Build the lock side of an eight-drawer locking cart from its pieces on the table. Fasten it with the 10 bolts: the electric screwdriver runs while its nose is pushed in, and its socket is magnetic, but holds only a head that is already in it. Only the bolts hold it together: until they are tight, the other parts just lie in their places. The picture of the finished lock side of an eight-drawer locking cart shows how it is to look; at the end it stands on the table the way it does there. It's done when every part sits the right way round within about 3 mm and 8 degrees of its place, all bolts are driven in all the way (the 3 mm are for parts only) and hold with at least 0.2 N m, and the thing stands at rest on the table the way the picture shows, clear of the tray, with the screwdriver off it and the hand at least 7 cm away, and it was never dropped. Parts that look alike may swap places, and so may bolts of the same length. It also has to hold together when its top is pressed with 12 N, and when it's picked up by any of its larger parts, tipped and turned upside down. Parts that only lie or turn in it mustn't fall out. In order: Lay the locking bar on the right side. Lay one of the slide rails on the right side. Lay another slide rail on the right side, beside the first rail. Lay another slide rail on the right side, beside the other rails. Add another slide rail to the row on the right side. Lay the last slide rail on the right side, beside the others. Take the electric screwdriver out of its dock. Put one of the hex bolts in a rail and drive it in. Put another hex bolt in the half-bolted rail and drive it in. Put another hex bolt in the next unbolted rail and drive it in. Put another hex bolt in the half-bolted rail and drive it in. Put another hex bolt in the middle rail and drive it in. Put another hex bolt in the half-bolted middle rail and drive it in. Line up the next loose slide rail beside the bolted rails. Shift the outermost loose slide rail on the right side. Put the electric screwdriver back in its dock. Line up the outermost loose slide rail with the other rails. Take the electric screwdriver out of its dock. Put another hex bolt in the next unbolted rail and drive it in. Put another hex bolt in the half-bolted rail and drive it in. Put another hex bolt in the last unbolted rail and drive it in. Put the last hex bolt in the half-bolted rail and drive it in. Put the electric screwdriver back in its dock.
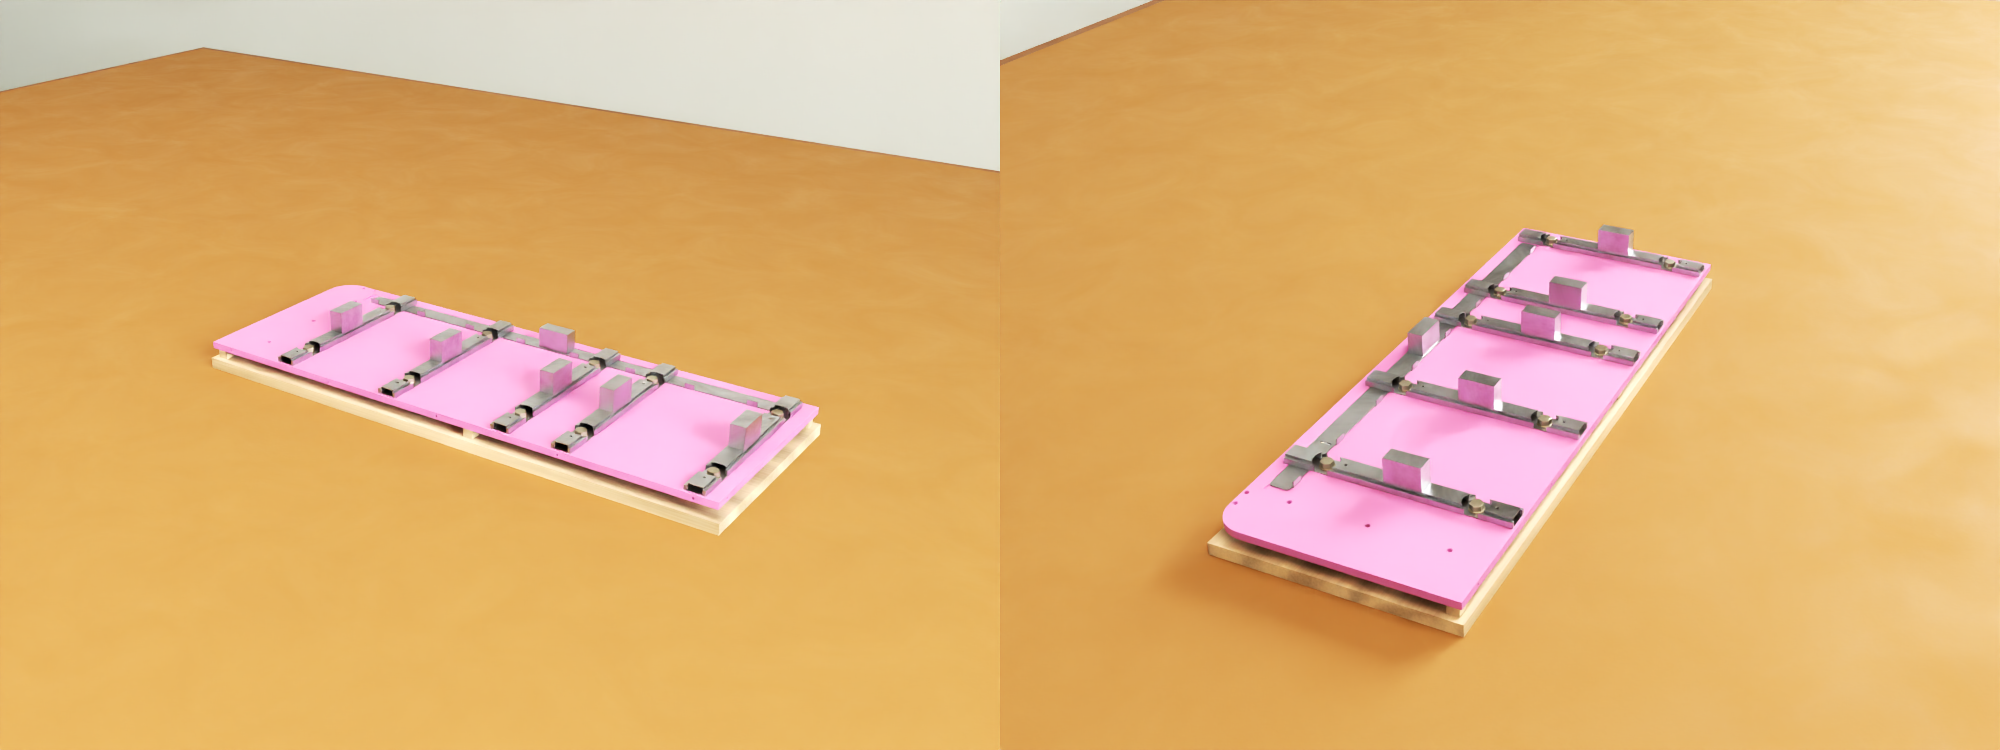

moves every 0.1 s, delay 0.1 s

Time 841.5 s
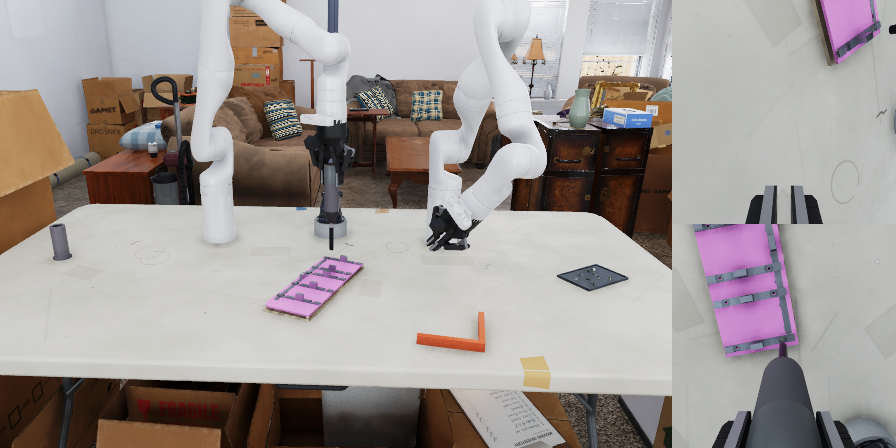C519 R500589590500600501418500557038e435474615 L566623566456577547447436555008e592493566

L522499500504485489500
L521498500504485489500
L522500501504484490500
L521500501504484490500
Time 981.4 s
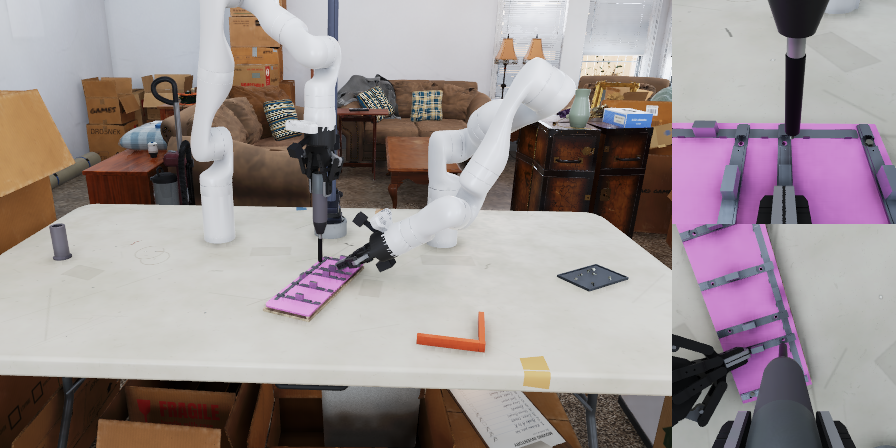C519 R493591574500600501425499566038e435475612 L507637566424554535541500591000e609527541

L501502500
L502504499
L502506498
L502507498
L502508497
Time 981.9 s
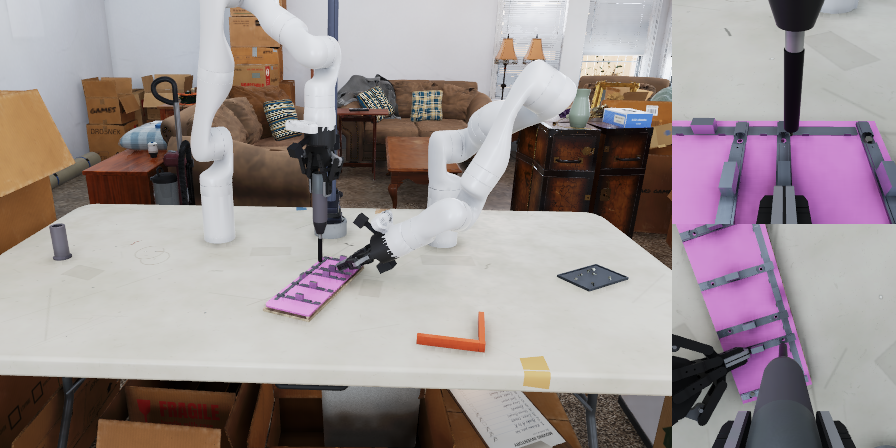C519 R493591574500600501425499566038e435475612 L507638566423554535542500591000e610528541

hold
L502507498
hold
hold
hold
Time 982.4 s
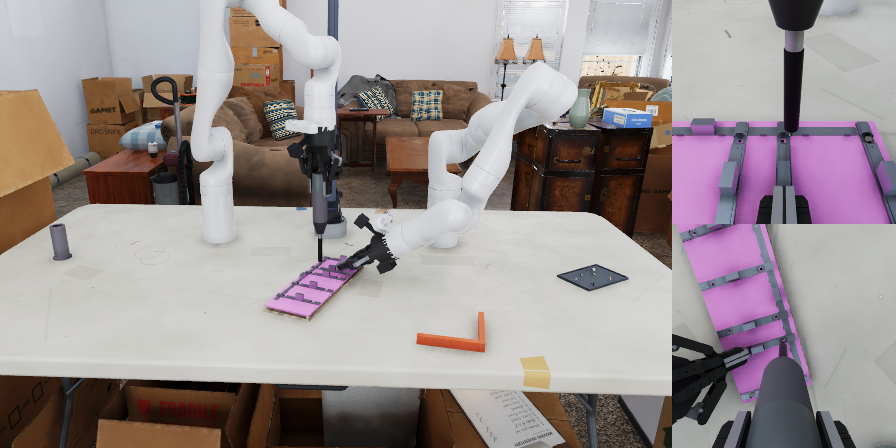C519 R493591574500600501425499566038e435475612 L507638566423553536542500591000e610529541

hold
hold
hold
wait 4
Le529523500
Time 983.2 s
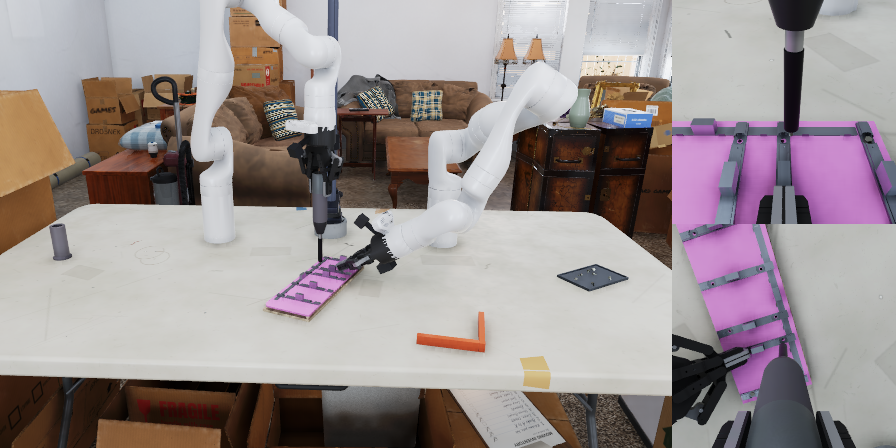C519 R493591574500600501425499566038e435475612 L507638566423553535542500591000e610529541

hold
hold
L502507498499499499500
hold
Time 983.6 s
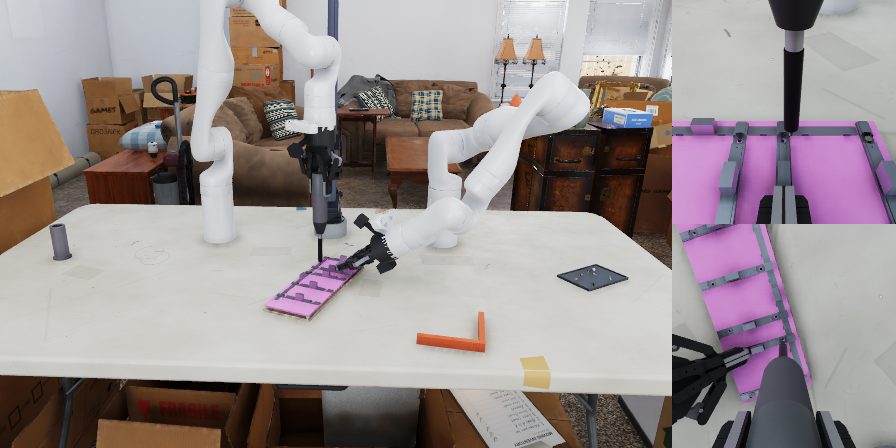C519 R493591574500600501425499566038e435475612 L507638566423553535542500591000e618534541

hold
hold
hold
hold
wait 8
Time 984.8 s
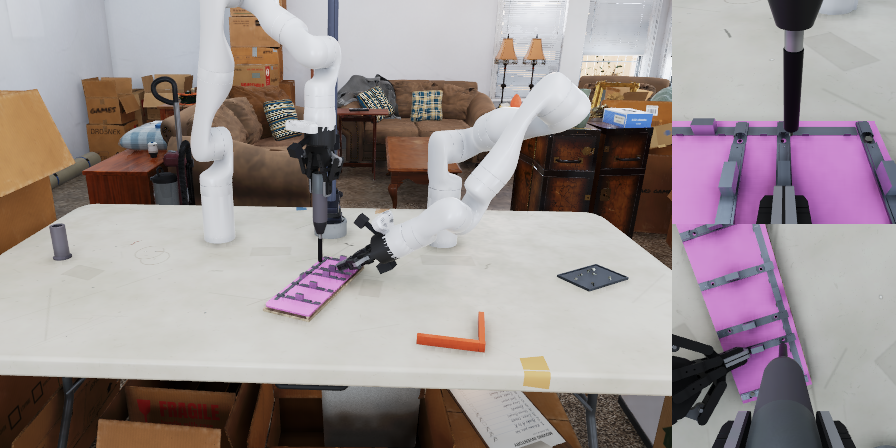C519 R493591574500600501425499566038e435475612 L507638566423553535542500591000e618534541

hold
hold
hold
hold
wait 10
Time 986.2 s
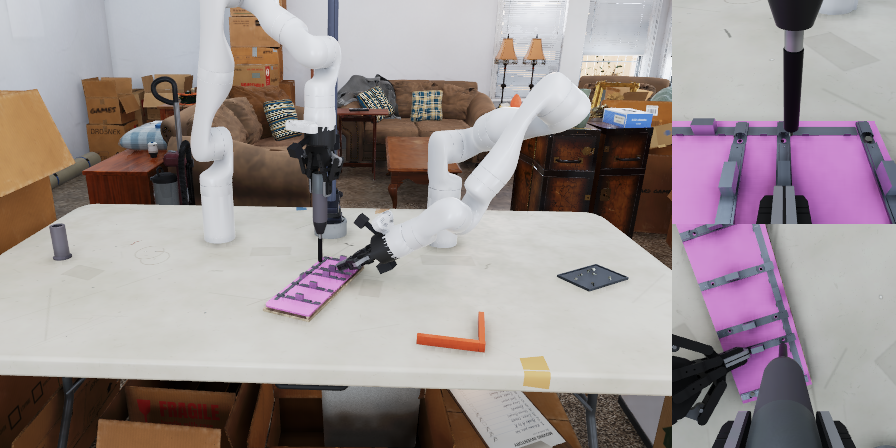C519 R493591574500600501425499566038e435475612 L507638566423553535542500591000e618534541

hold
hold
hold
hold
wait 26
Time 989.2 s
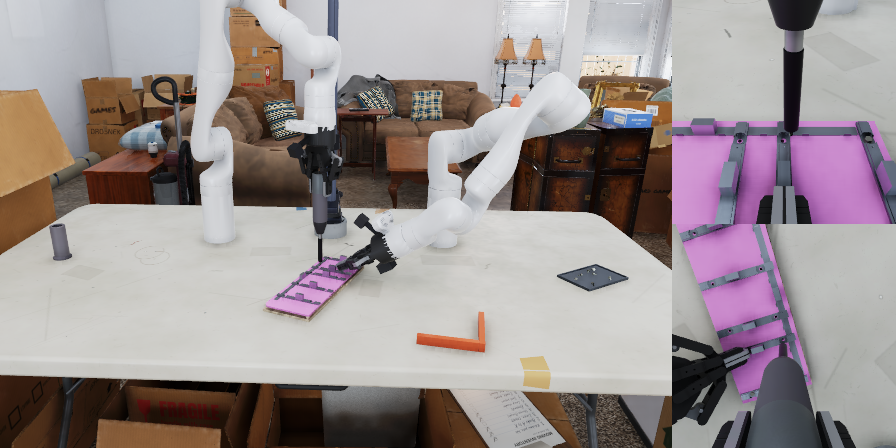C519 R493591574500600501425499566038e435475612 L507638566423553535542500591000e618534541

hold
hold
hold
hold
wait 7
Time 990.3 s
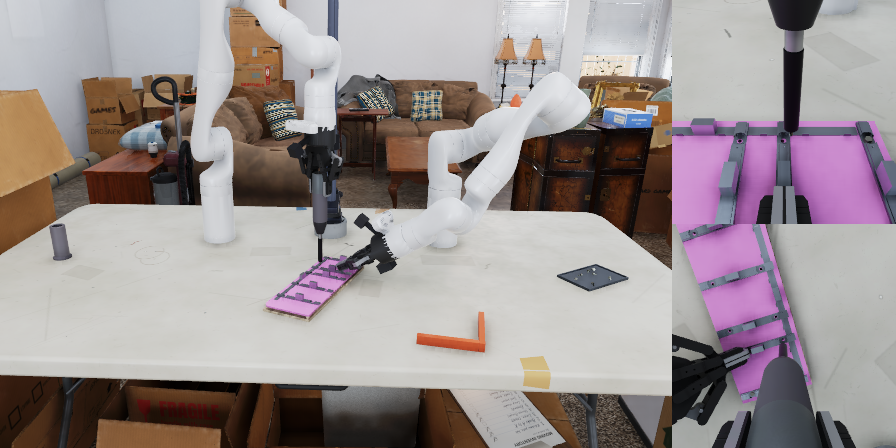C519 R493591574500600501425499566038e435475612 L507638566423553535542500591000e618534541

hold
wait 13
R499499499
R499500498
R498500497
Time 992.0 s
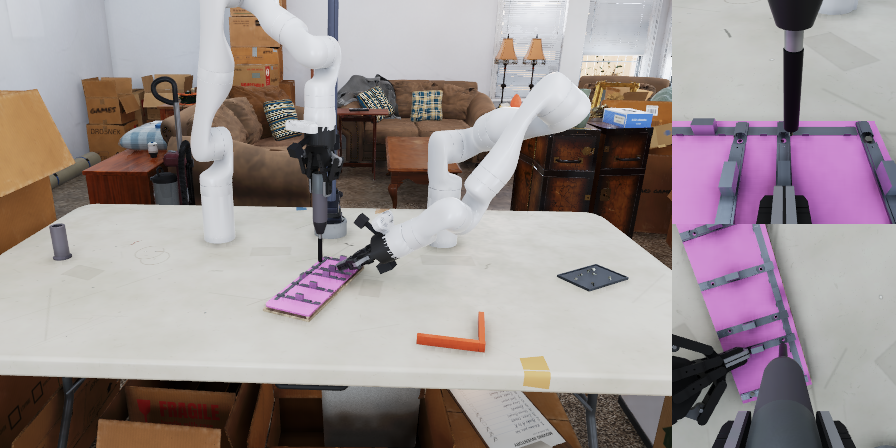C519 R493591574500600501425499566038e435475612 L507638566423553535542500591000e618534541

R498501497
R498501498
R499501499
R500500500
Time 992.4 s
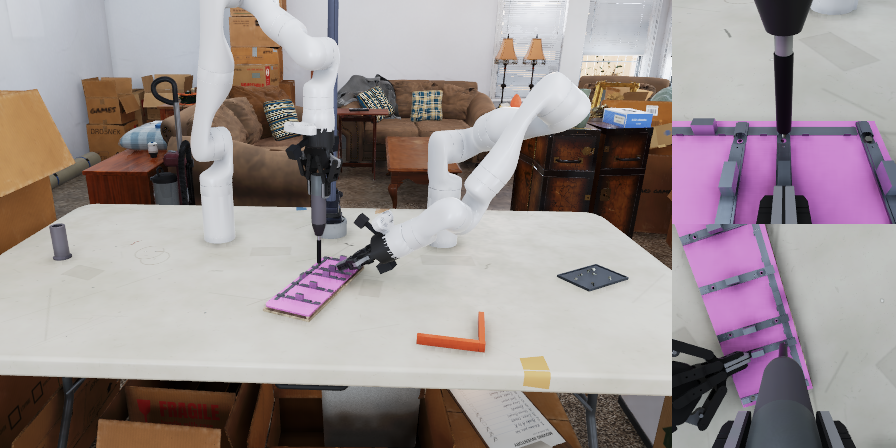C519 R493592573500600501425499566038e435475611 L507638566423553535542500591000e618534541

hold
R500499500
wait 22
R500500500
R500502500
